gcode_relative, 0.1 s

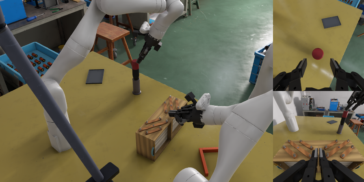R 389 -33 164, -13 92 -38, 99 14 0, 4. L 569 313 227, -25 43 -87, 87 50 0, 63. Camera -348 -544 945, 57 56 -60, 68 -73 -4

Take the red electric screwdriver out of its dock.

T1 G91 G1 X0.0 Y0.0 Z0.0 A0.0 B0.0 C0.0 S7.0
T2 G91 G1 X0.0 Y-0.1 Z0.0
